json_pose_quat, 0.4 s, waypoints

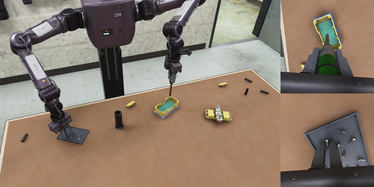R 487 -372 776, 6 5 -100, -63 77 0, 8. L 455 244 989, -1 0 -100, 100 1 -1, 30. Base. Camera 1356 -212 1736, -73 22 -65, 30 95 -1
{"right": {"position": [0.487, -0.372, 0.776], "rotation": [0.034, -0.337, 0.941, 0.012], "gripper": 0.008}, "left": {"position": [0.455, 0.244, 0.989], "rotation": [0.004, -0.704, -0.710, 0.003], "gripper": 0.030}, "base": [0.000, 0.000, 0.000]}

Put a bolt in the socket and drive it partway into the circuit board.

{"right": {"position": [0.488, -0.372, 0.774], "rotation": [0.031, -0.343, 0.939, 0.012], "gripper": 0.000}, "left": {"position": [0.454, 0.243, 0.991], "rotation": [0.003, -0.705, -0.709, 0.002], "gripper": 0.000}, "base": [0.000, -0.001, 0.000]}
